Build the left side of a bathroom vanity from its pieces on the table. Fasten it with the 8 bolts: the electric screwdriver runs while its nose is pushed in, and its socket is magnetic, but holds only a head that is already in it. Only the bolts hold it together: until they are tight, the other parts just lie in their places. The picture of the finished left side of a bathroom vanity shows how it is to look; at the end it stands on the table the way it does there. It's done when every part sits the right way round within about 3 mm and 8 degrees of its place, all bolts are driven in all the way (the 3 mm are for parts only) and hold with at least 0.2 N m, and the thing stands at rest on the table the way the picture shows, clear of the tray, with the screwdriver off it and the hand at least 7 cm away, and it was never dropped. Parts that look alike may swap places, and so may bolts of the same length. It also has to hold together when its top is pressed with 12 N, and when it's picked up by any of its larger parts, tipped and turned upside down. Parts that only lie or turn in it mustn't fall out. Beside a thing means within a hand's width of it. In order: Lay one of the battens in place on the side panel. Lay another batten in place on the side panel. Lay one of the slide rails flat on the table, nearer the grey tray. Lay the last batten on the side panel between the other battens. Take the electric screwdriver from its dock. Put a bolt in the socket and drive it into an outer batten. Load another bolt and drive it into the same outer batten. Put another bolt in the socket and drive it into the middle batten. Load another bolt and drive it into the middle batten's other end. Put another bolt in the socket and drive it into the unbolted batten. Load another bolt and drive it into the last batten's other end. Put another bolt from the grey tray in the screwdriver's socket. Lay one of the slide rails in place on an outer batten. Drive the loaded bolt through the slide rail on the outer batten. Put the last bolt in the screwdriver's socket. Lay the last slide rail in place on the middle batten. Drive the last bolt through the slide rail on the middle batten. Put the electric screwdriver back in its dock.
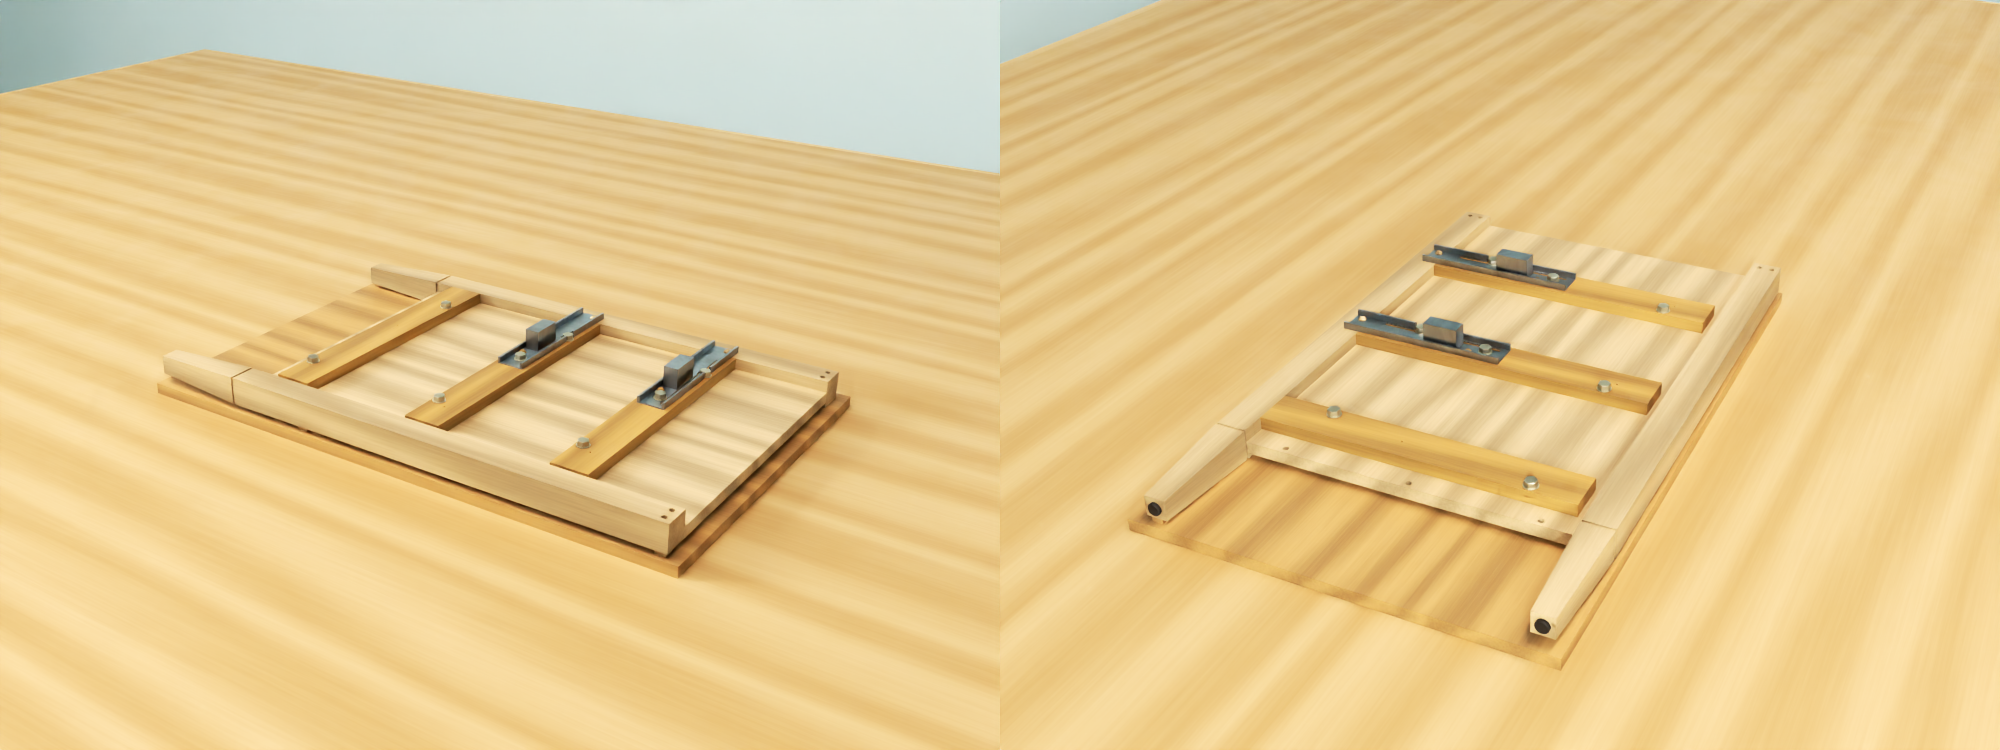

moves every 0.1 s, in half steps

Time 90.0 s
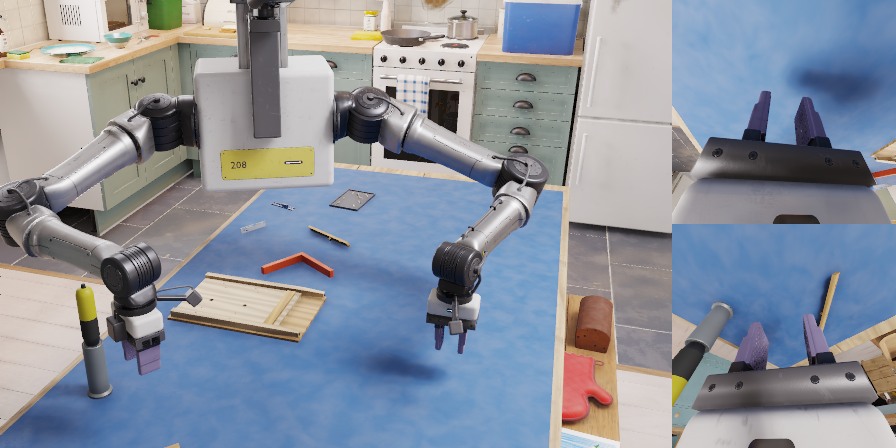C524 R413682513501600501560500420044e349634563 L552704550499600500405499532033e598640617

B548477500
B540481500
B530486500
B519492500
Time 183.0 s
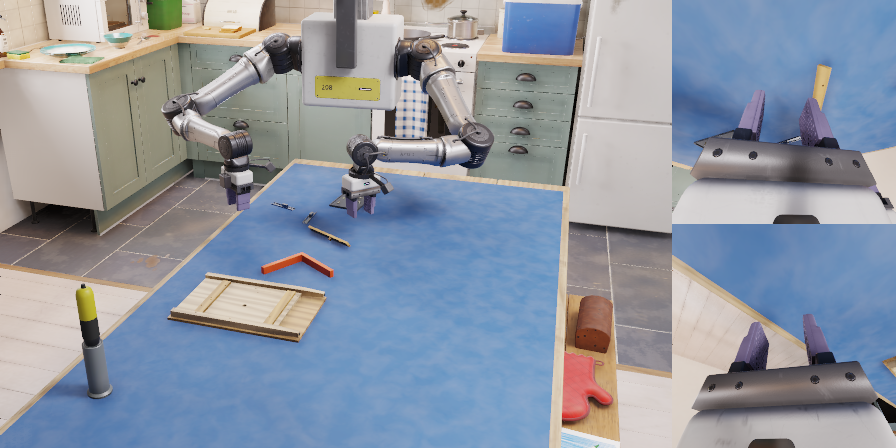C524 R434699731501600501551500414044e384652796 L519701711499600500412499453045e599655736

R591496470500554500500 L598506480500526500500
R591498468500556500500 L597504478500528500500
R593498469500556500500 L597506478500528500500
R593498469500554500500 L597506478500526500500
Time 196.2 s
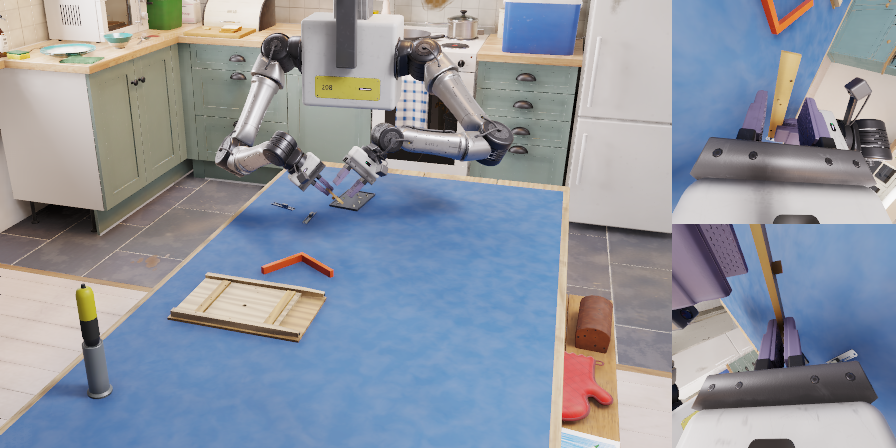C524 R496684721573568499434571475005e423681787 L501677703434570474427431499040e611656742

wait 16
L499502498500500500494
L494510496
L489518496
L485520496497500499504
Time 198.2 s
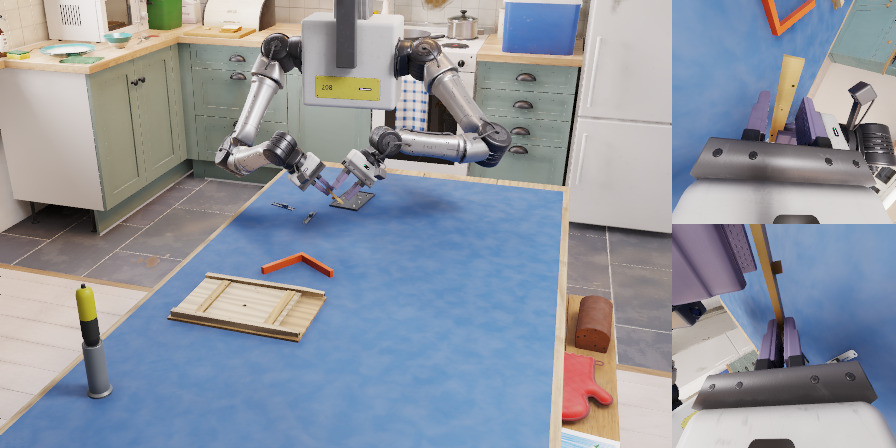C524 R496684721573568499434571475005e423681787 L499680702434571474427432499034e610657742

L484516494
L487512495500500500500
L492508497
hold
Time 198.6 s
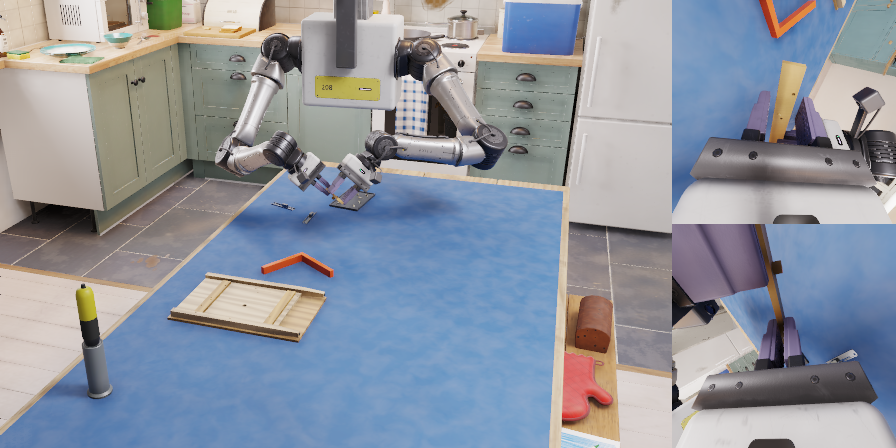C524 R496684721573568499434571475005e423681787 L497682701434570474427432500034e607659742

hold
L500500500500500500466
hold
hold
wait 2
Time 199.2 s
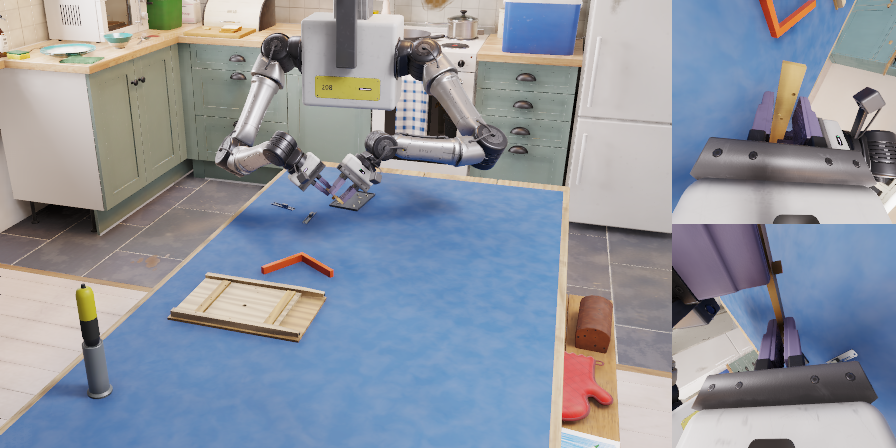C524 R496684721573568499434571475005e423681787 L497682701434570474427432500022e607659742

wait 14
R500500500500500500515
hold
hold
hold
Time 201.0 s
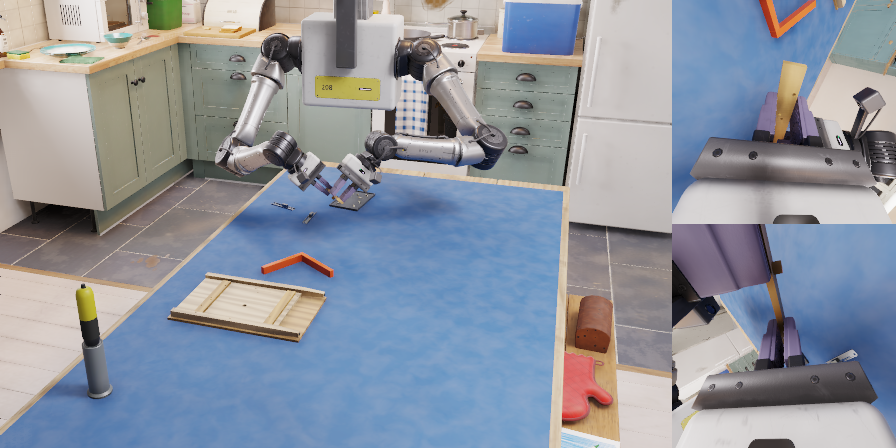C524 R496684721573568499434571475006e423681787 L497682701434570474427432500020e607659742

hold
hold
R496494500 L507494501
R483484501 L516484506
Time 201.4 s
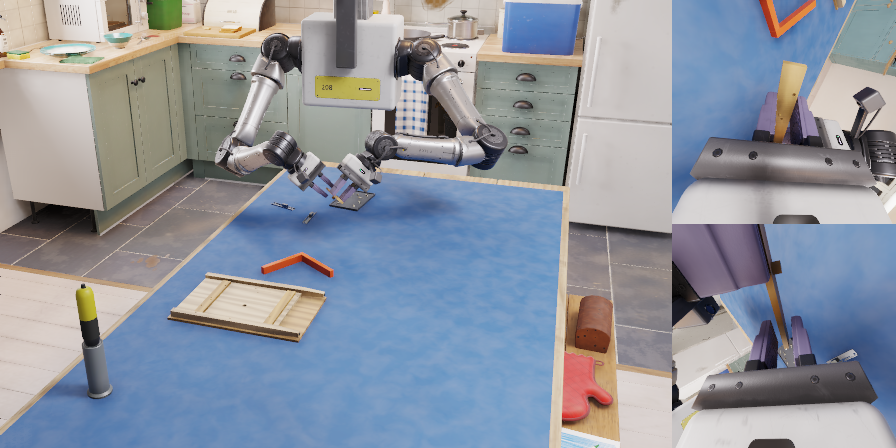C524 R496684721573568499434571475020e423681787 L497682701434570474427432500020e607659742

R465472500498498501500 L510490502502504488500
R448464501495496504500 L487512490506510467500
R436472503486486508500e463482505 L463530481508516453500
R431496508473472514500 L454540478510520448500
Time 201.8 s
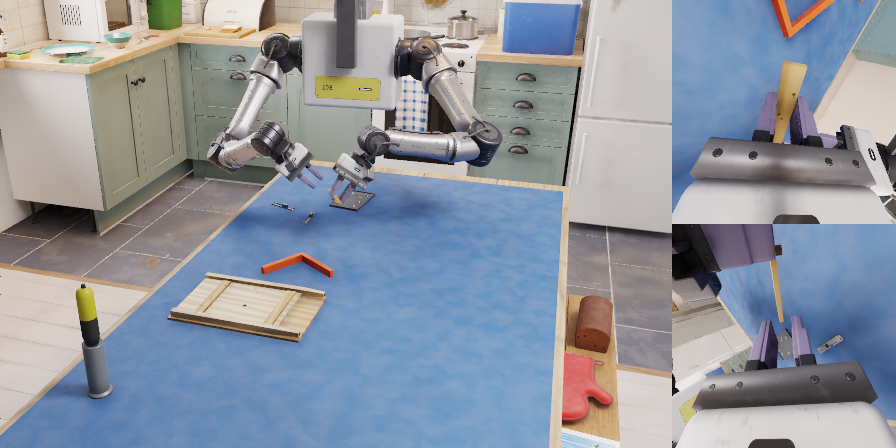C524 R487677722572570499433569471020e416678788 L497683701445581479417444502020e599654736

R435514515466462517500 L456546478512522447500
R437520516464458518500 L456546478515524448500
R435520515464456518500 L456540480516522452500
R435520515467456519500 L462532482514520457500
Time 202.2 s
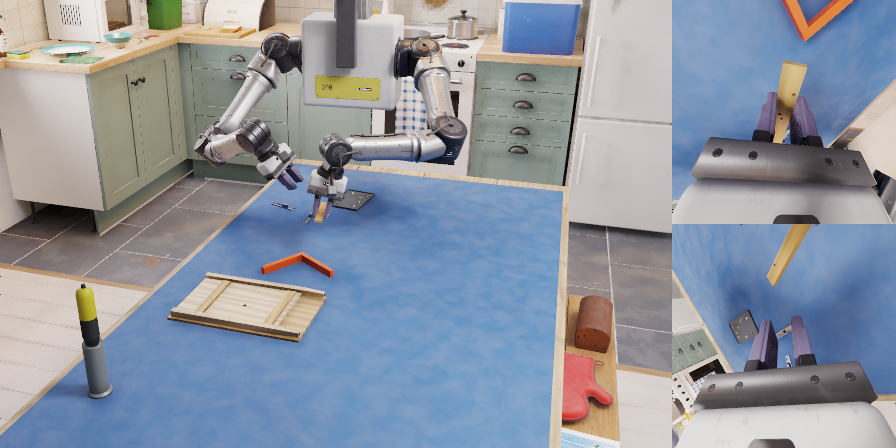C524 R471680725561579499441545433020e406674792 L486696696482598497403483516020e573648728

R437520516468454518500 L472524486512516467500
R436522514468452518500 L483516490508510479500
R436522512471452519500 L491508495503506488500
R436520514474452520500
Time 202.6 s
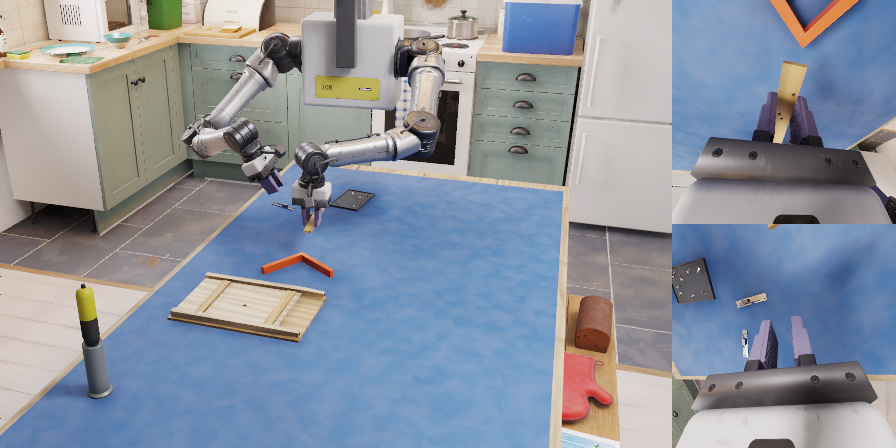C524 R459684728552586500462523410020e397669797 L482700694499600504403498524020e557645728

R436518514476450519500e466482523 L500502500
R436520514477450518500
R436520514479450518500
R436518512480448519500
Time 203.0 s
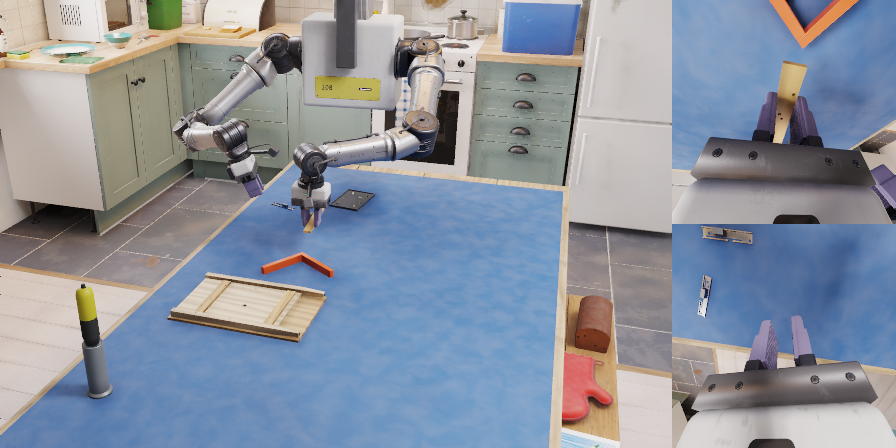C524 R444689732537593500501500400020e389664802 L482700694501600504403500525020e557645728

R434520513482446519500
R436520514485446520500
R436520514486446519500 L500500500
R436518512488446518500
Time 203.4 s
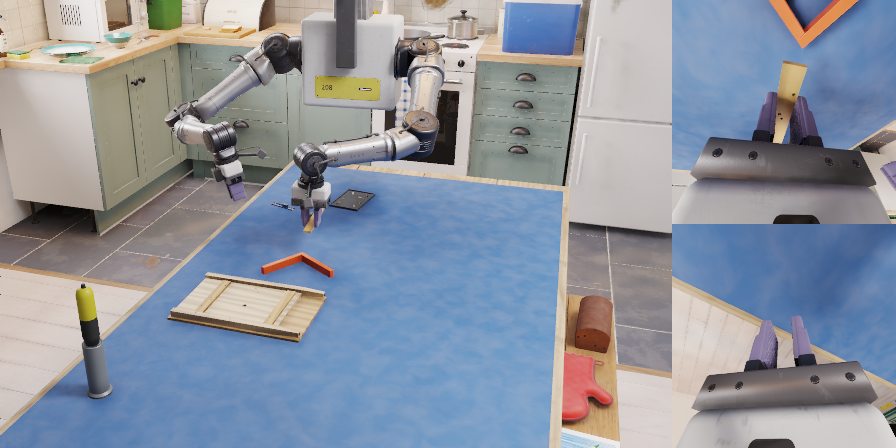C524 R430694735523597501541491409020e383659807 L482700694501600504403500525020e557645728

R435518515491446519500
R435518515493444520500
R441518514494448518500
R448516511496456515500
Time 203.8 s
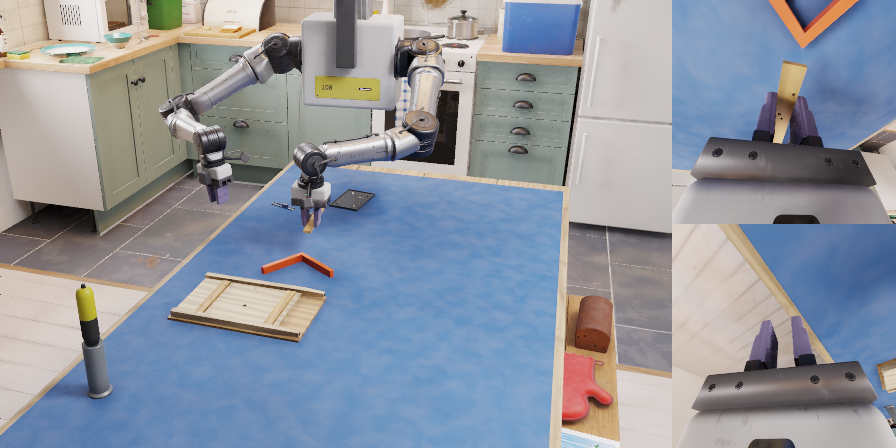C524 R416698739509600502575494434020e378654812 L482700694501600504403500524020e557645728

R458512509497464512500
R472506506499476509500
R484502503501486506500
hold
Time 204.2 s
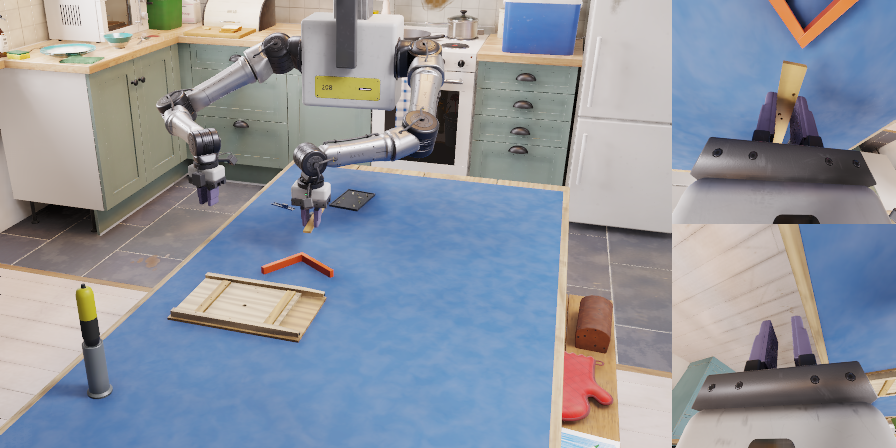C524 R409699740501600502587500451020e376651814 L482700694501600504403500524020e557645728

hold
hold
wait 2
B501500500
B507500499
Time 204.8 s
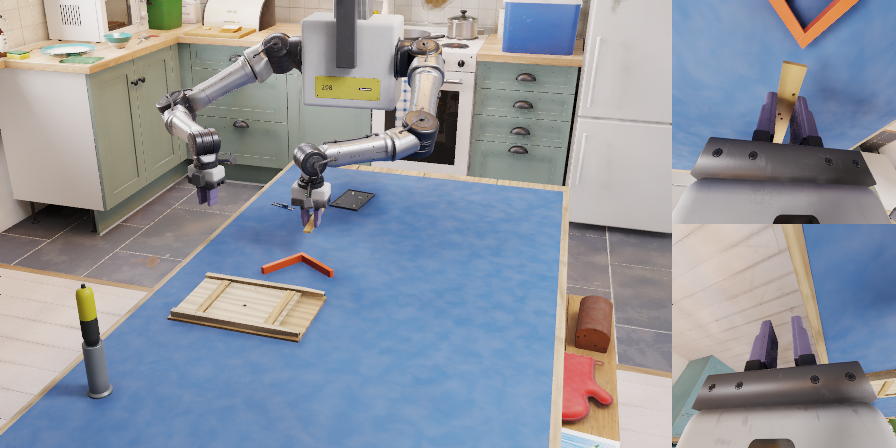C524 R409700740501600502587500451020e376651814 L482700694501600504403500525020e557645728

R500500500 B517499498
B528497496
B538497495
B547497494
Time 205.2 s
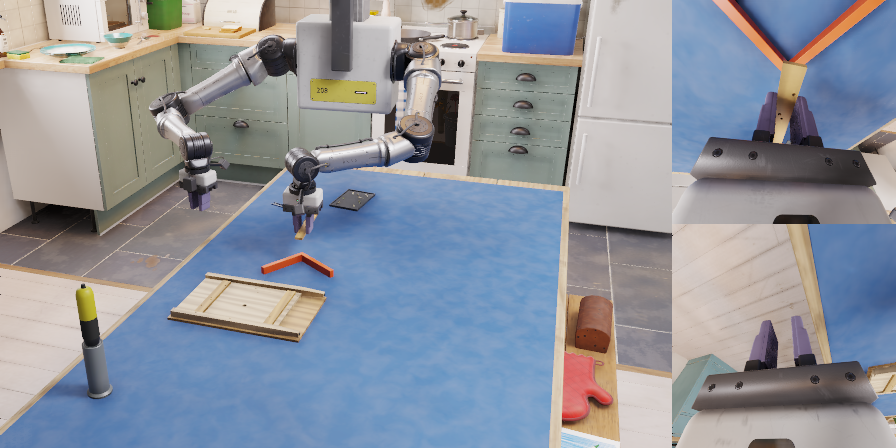C524 R403700729501600502586500450020e372651805 L476700682501600504403500526020e552645717

B554496493
B560496493
B564496492
B566496491
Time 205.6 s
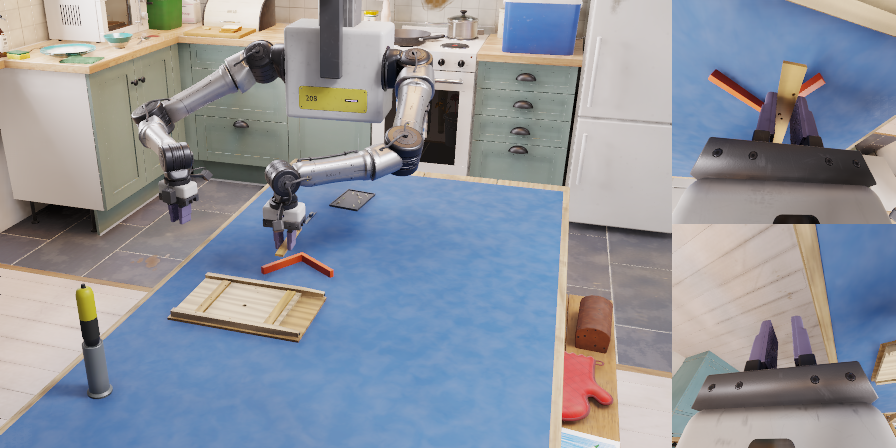C524 R393700706501600502585500448020e364651784 L465700657501600504404500528020e542645692

B567497491
B565497492
B562497492
B557498493
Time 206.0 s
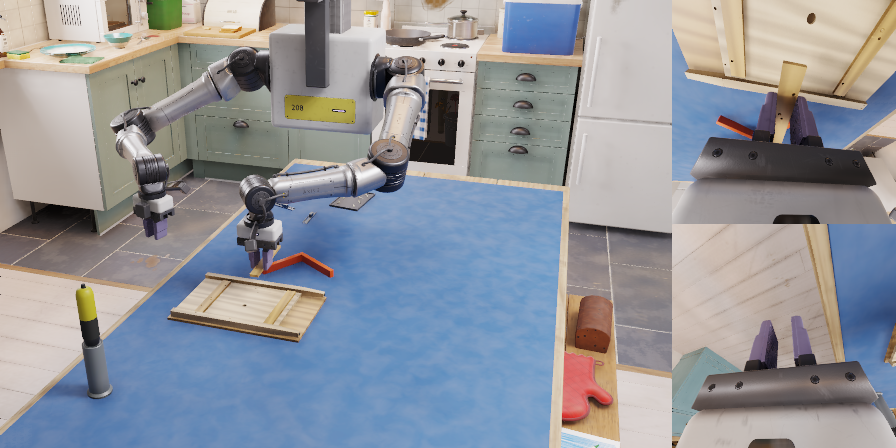C524 R382699682501600502584500445020e354651760 L452700631501600504405500530020e530645663

B551499493
B544500494
B535500496
B525499497
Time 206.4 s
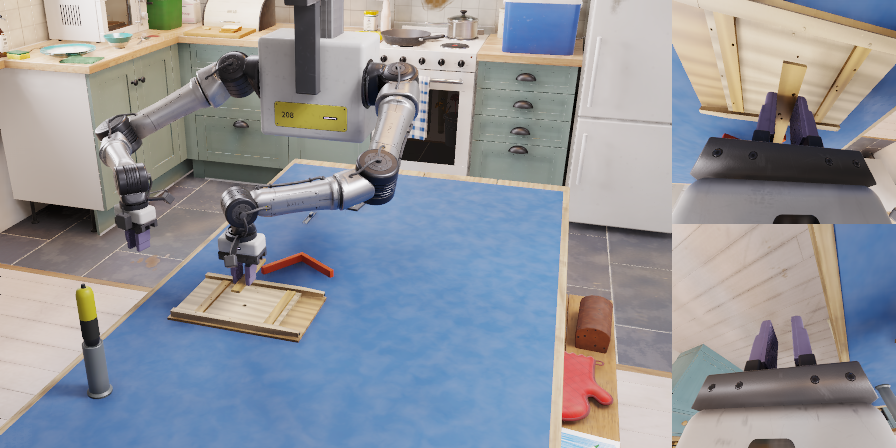C524 R375699667501600501583500444020e348651744 L445700615501600504405500532020e522645644

B513499498
hold
hold
hold
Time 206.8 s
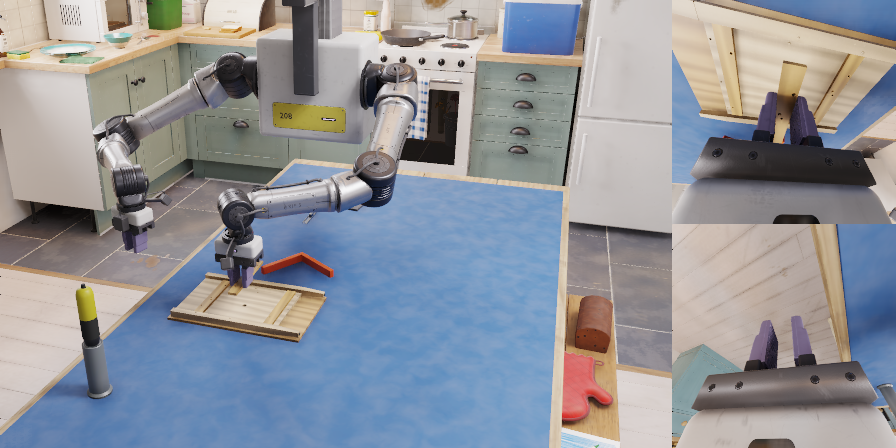C524 R374700665501600502583500444020e347651741 L444700613501600504405500532020e521645641

hold
hold
hold
hold
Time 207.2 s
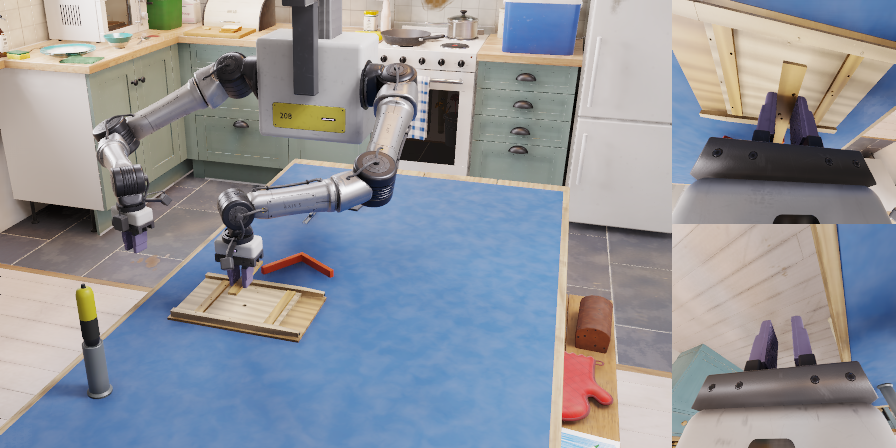C524 R374700665501600502583500444020e347651741 L444700613501600504405500532020e521645641

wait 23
L500502500
L499512503
L499526503
L498542505
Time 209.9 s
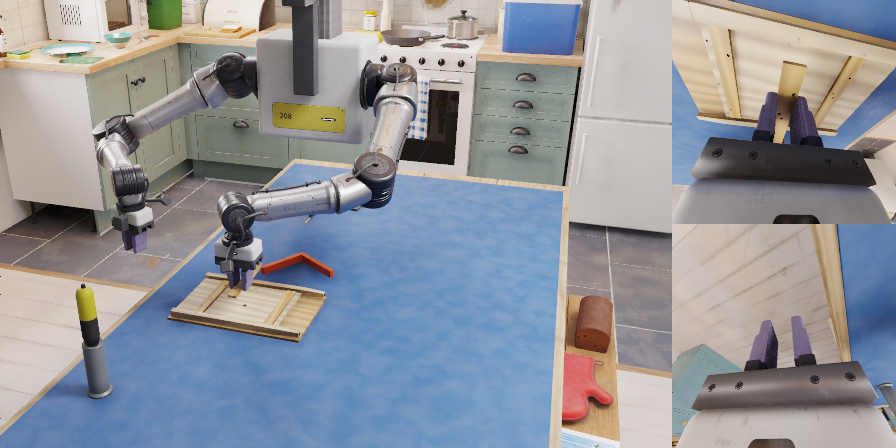C524 R374700665501600502583500444020e347651741 L444703613501600504405500532020e520646641

L498548505
L499540503
L499524498500502500500
L499510498
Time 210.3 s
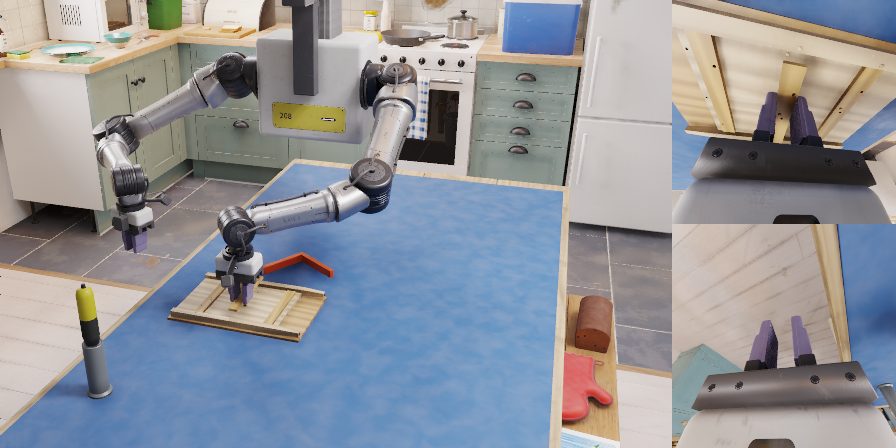C524 R374700665501600502583500444020e347651741 L443711614501600504405500533020e519650643

hold
hold
hold
L500500500
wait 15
L500506500502500499500
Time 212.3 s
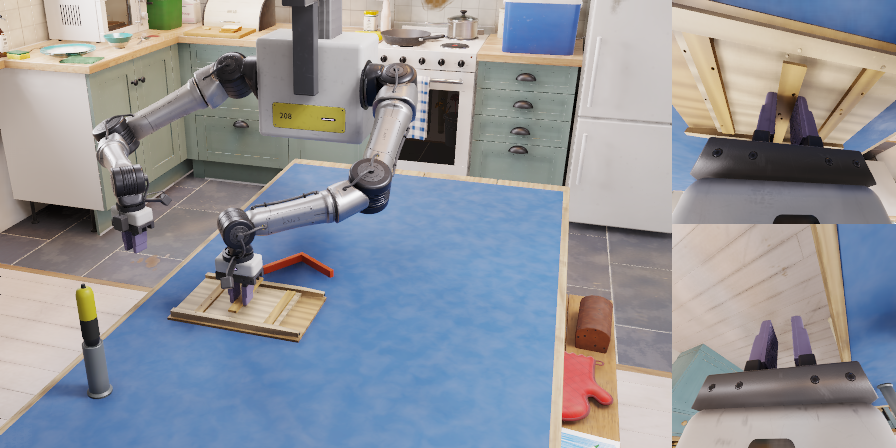C524 R374700665501600502583500444020e347651741 L443712614501600504406500533020e518650643

L501514502504498500500
L499516503504498500500
L500512500502500499500
L499506498
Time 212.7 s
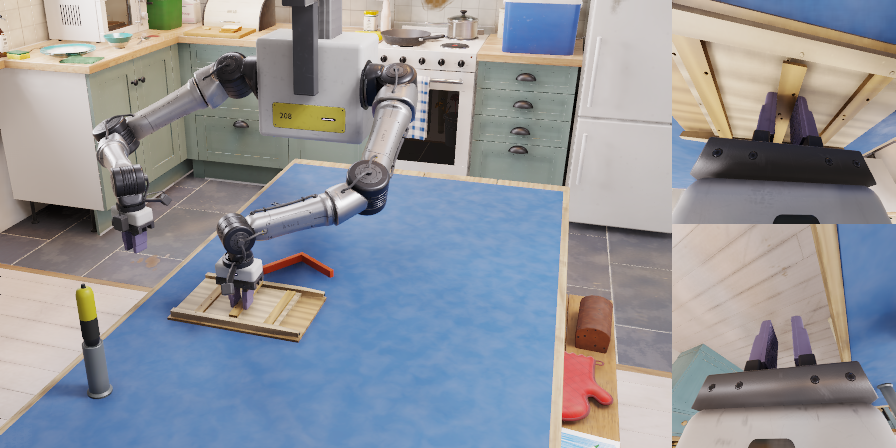C524 R374700665501600502583500444020e347651741 L443714614502600507405499532020e517652644

L498502496
L498502496
L498500496498500501500
L498500496
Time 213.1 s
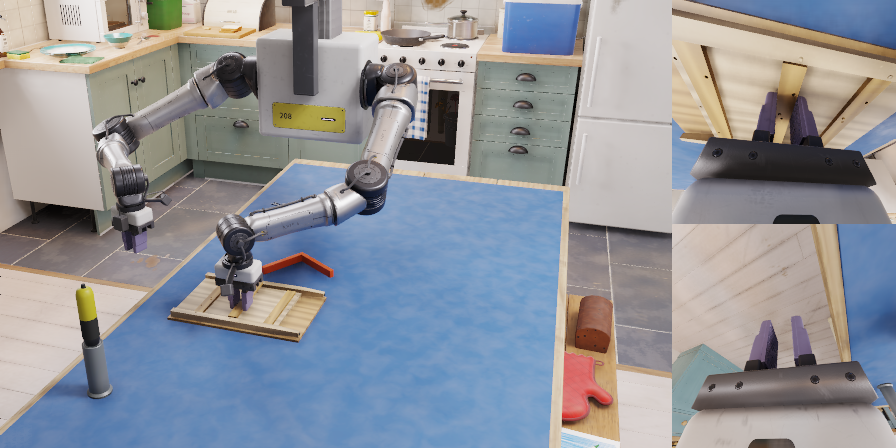C524 R374700665501600502583500444020e347651741 L443715613502600506405499532020e517652645

L499502498
L499504498498500501500
hold
L499504498498500501500
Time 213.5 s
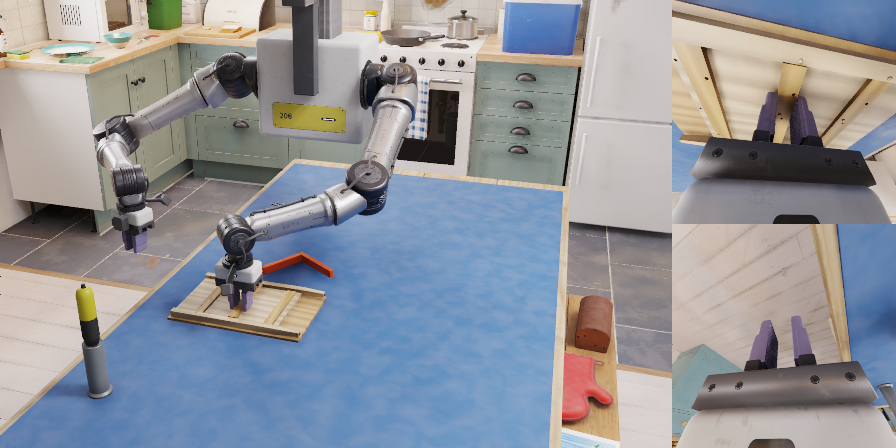C524 R374700665501600502583500444020e347651741 L443715613501600505405500532020e517652645

hold
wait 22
L502502499
hold
L500502500
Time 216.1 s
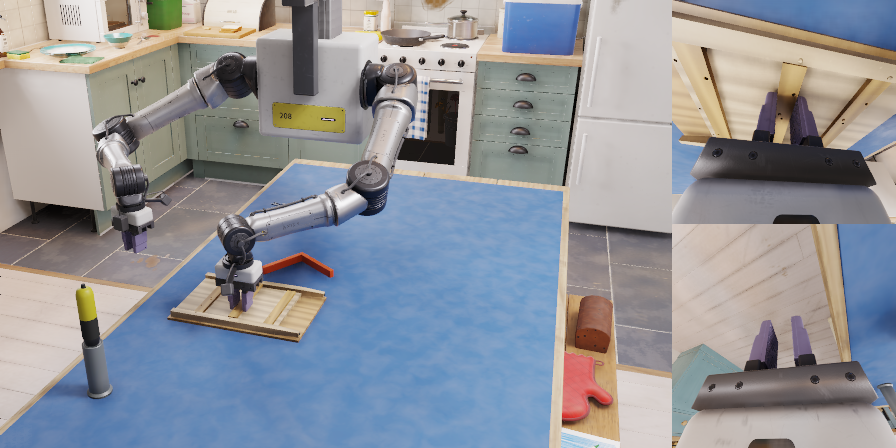C524 R374700665501600502583500444020e347651741 L443715613501600504405499532020e517652645

L497502499
L499502498
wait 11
L500502500500500500500
hold
hold
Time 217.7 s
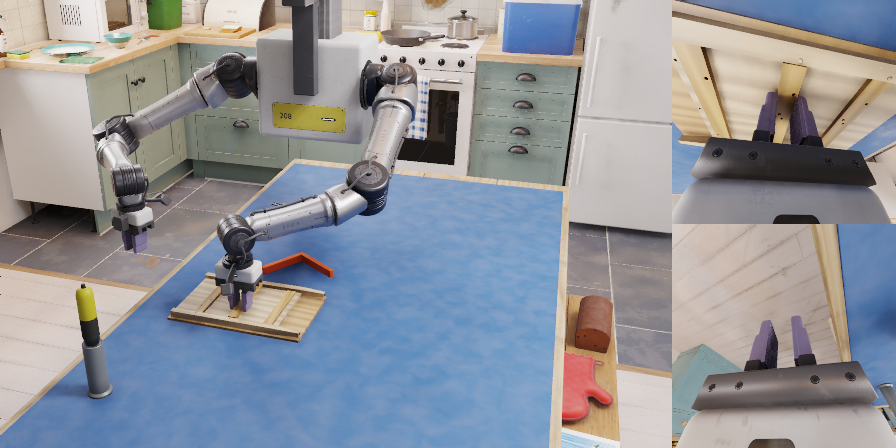C524 R374700665501600502583500444020e347651741 L443715613501600504405500532020e517652645

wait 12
L502500499
L502500499502500499500
hold
hold
L499502498
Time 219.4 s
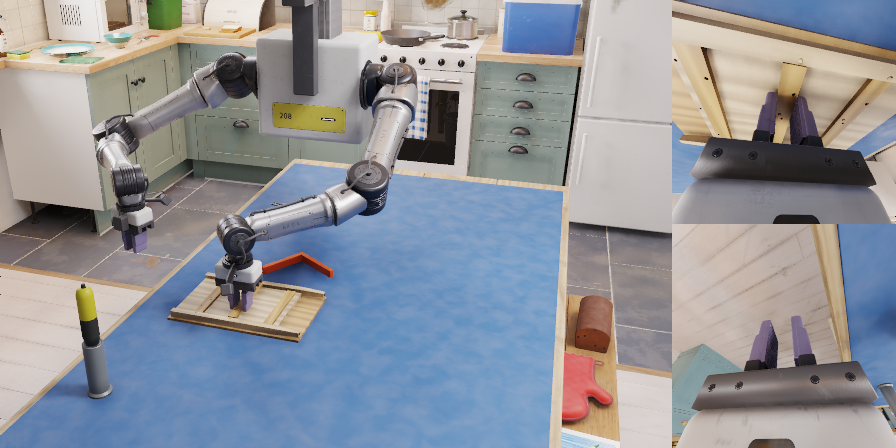C524 R374700665501600502583500444020e347651741 L443715613501600504405500532020e517652645

hold
hold
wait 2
L502502499498500501500
hold
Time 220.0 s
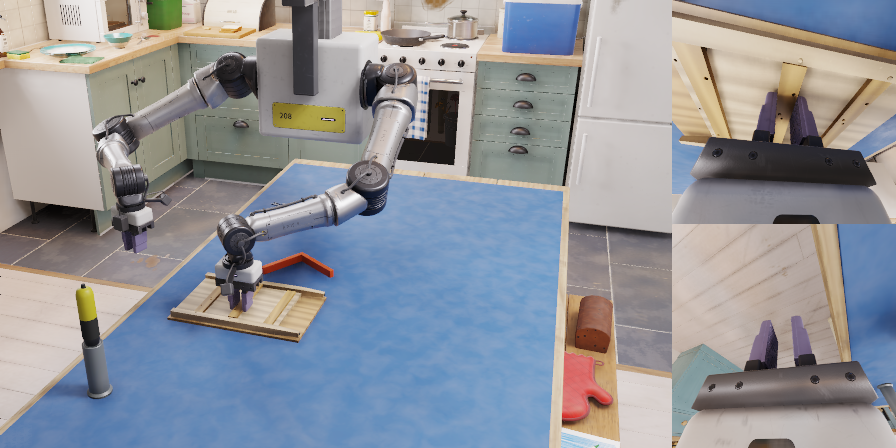C524 R374700665501600502583500444020e347651741 L443715613501600503405500532020e517652645

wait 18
L500502500
L500504500498500501500
L500504500496500502500
L500504500496500502500
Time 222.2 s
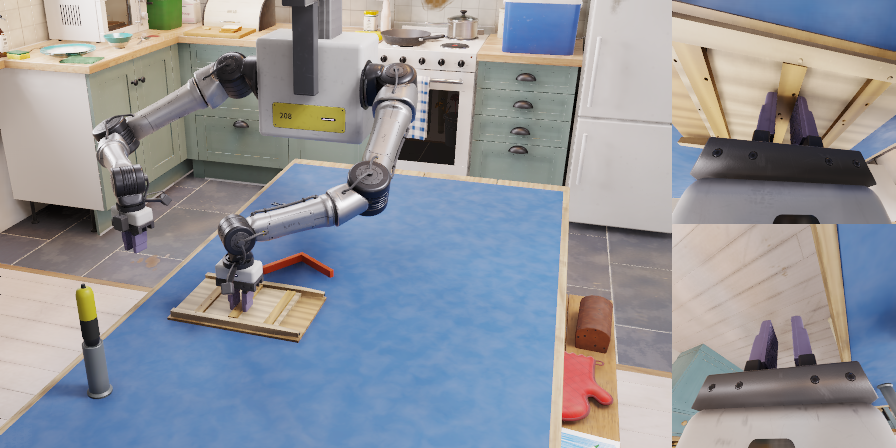C524 R374700665501600502583500444020e347651741 L443716613500600501405500532020e518652645

L500504500
L500506500
L500506500500500500500
L500508500
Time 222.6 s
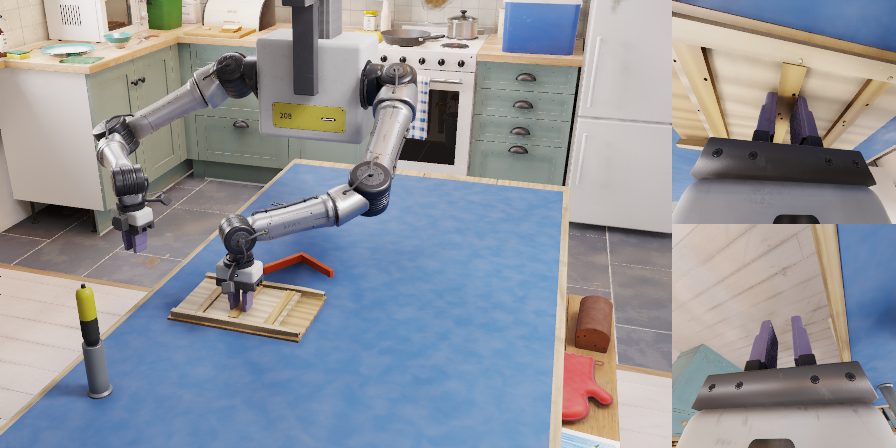C524 R374700665501600502583500444020e347651741 L443716613500600500405500532020e519652645

hold
L500506500
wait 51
L500504500500500500514
L500504500500500500513
hold
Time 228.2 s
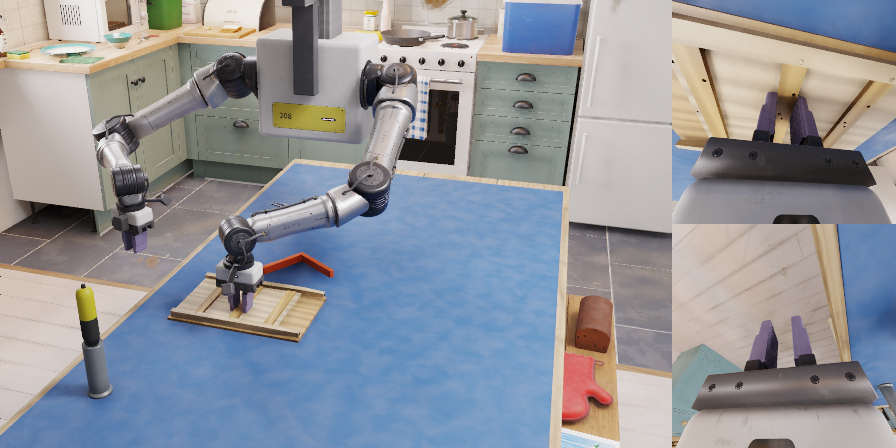C524 R374700665501600502583500444020e347651741 L443716613500600501405500532020e518653645

hold
hold
hold
L496494502
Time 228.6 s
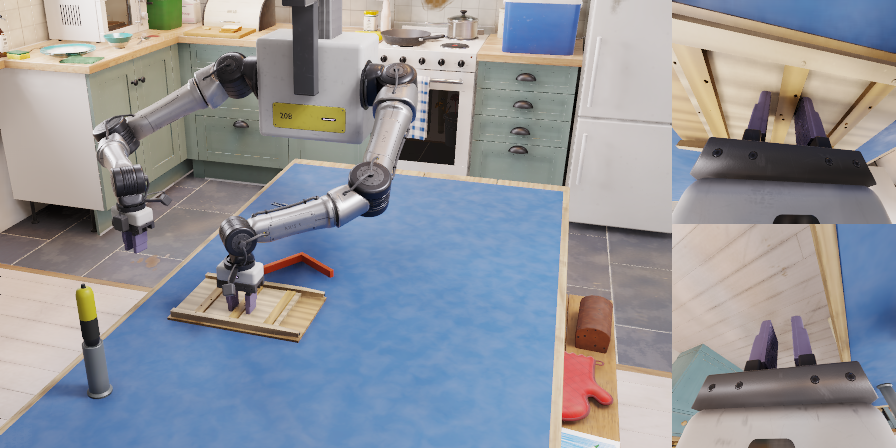C524 R374700665501600502583500444020e347651741 L443717612500600501405500532032e518653645

L498480501
L496458502
L490438502e504468483
L479420502500500500523
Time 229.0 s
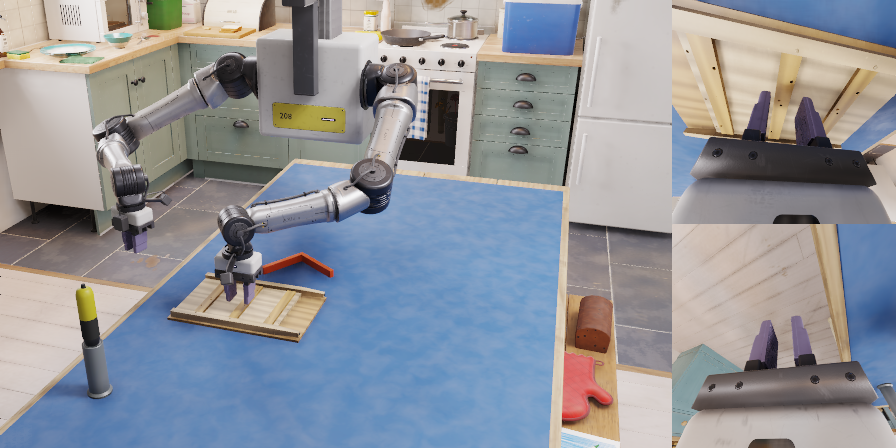C524 R374700665501600502583500444020e347652741 L443710613500600501405500532033e519649643

L470410506
L465406509
L462406508501500502500
L462406508
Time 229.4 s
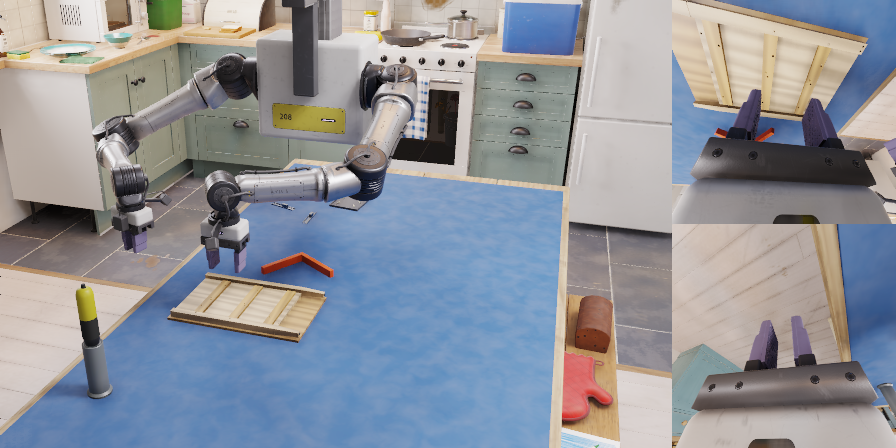C524 R374699665501600502583500444020e347652741 L435688614499600501405499532056e514640640

L462406508e464444498
L462406508
L464404507
L466412508
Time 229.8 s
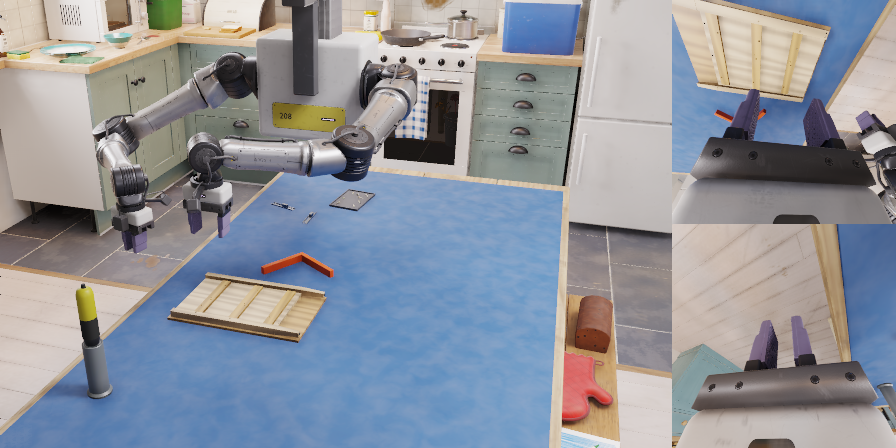C524 R374700665501600502583500444020e347651741 L427667616499600501405499532056e506628641

L470424506
L476442506
L485460504
L492478501
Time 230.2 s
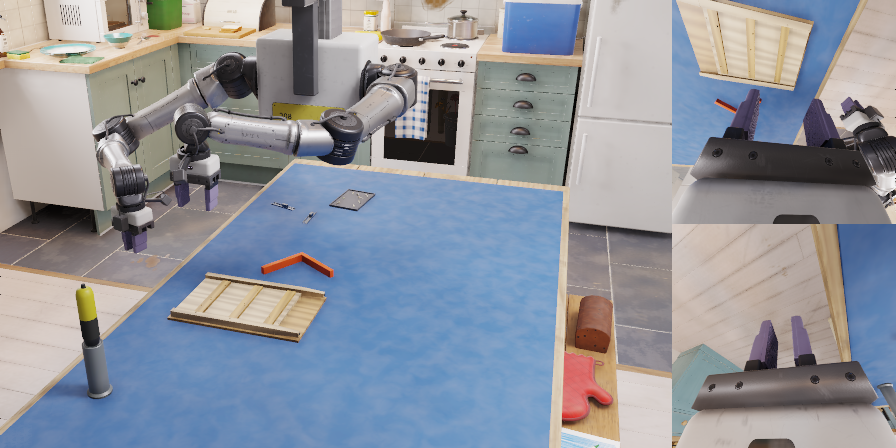C524 R374700665501600502583500444020e347651741 L422654617499600501405499532056e500620642

L497492499
hold
L500500500
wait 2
B501500500
B507500499
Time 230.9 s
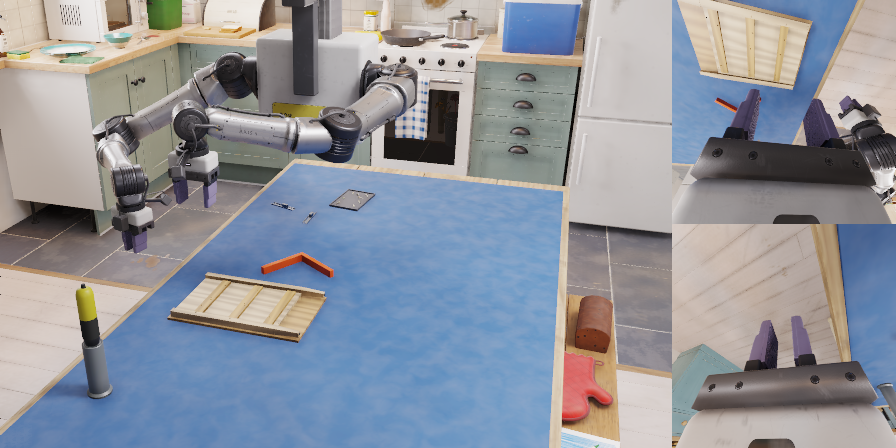C524 R374700665501600502583500444020e347651741 L421653617499600501405499532056e499619642

B517500497
B529500495
B540500494
B548500493
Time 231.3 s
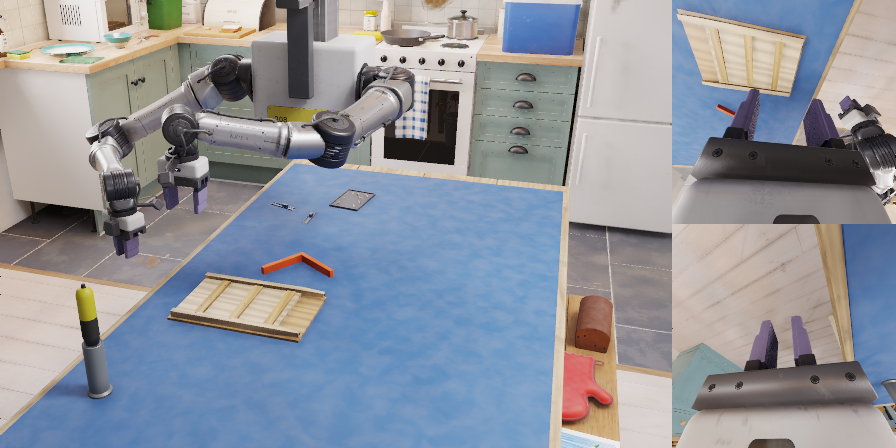C524 R369700656501600502582500443020e343651732 L416653608499600501406499534056e494619631

B555501492
B561501490
B564501490
B566502490
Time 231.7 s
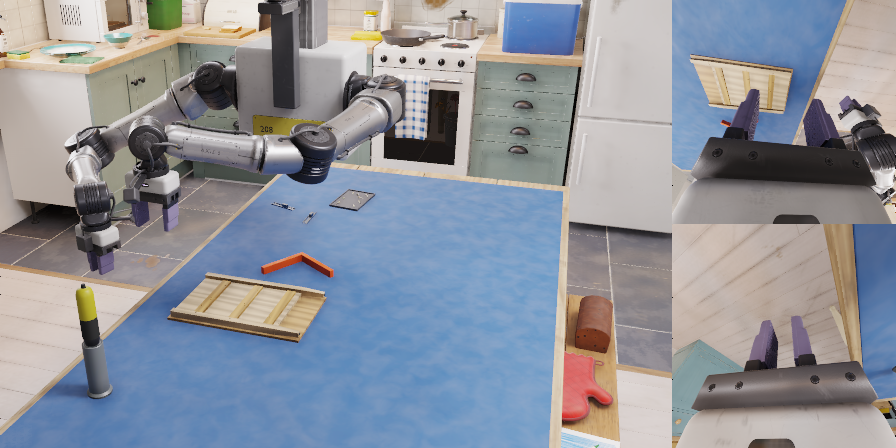C524 R361700637501600501581500441020e335651711 L406653588499600501407499536056e483619606

B565503490
B563503490
B559503490
B553503491
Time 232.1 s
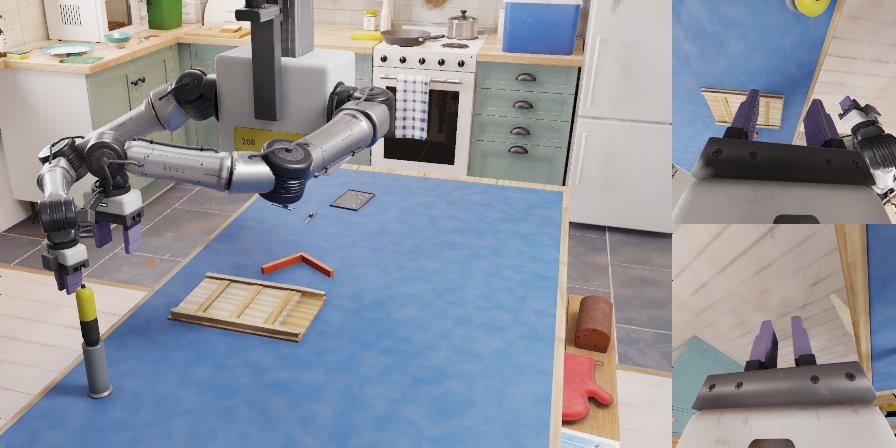C524 R349700613501600501579500439020e326651689 L393653563499600501408499539056e471619580

B546503493
B537503494
B527502496
B516501497
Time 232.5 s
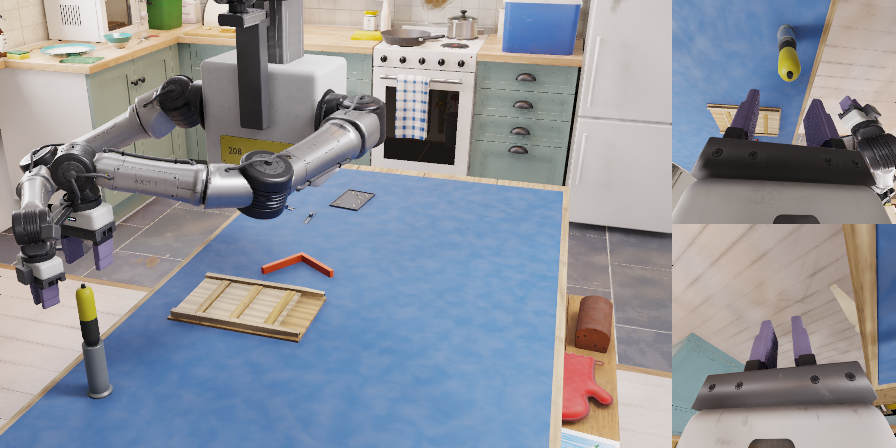C524 R341699597501600501577500437020e321651676 L384652545499600501409499541056e464619564

B506501499
hold
hold
hold
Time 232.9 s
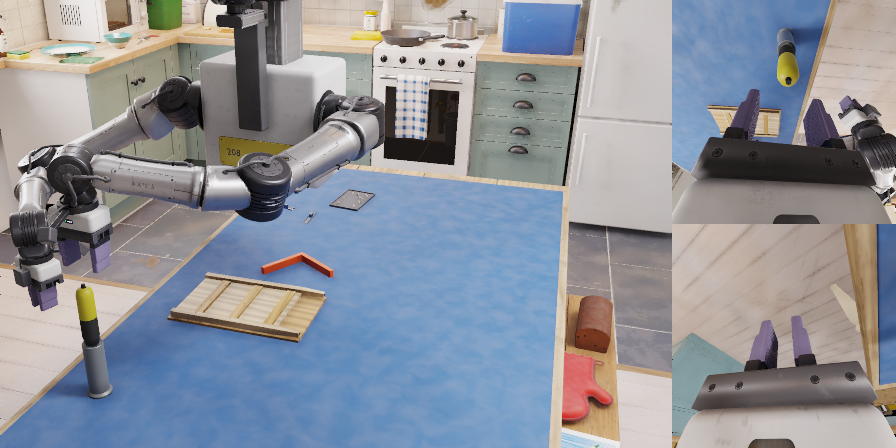C524 R341700596501600502577500437020e321652674 L383653545499600501409499541056e463619562

hold
hold
hold
hold
hold
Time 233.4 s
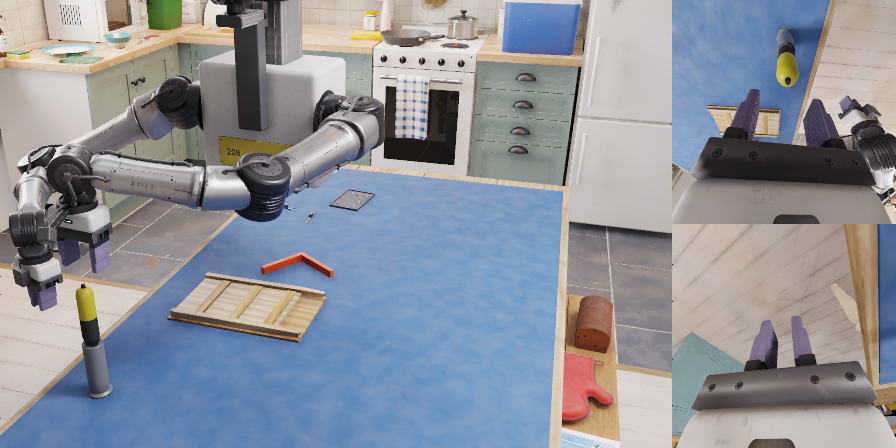C524 R341700596501600501577500437020e321651674 L383653544499600501409499541056e463619562

hold
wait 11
L498506496
L494516492
L491534489
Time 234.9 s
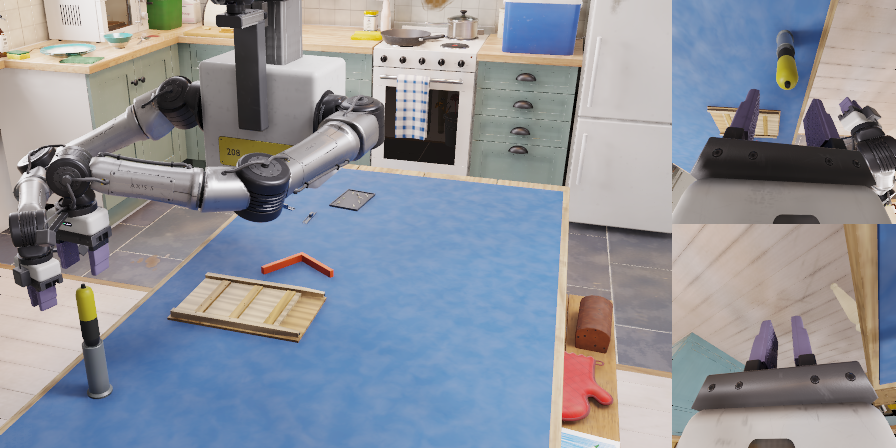C524 R341700596501600501577500437020e321651674 L383654543499600501409499541056e463619563

L492550491
L496558495
L498556496
L499552498
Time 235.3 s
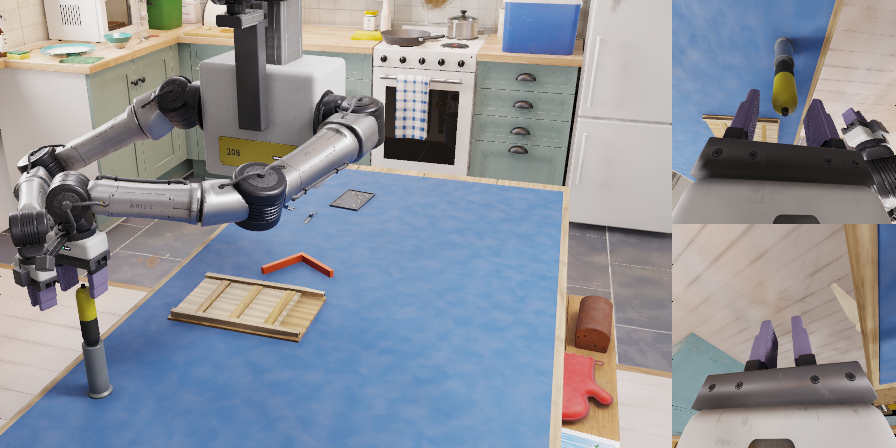C524 R341700596501600502577500437020e321651674 L382666542499600501409499541056e461625564

L500550500
L499544498
L499532498
L500516500
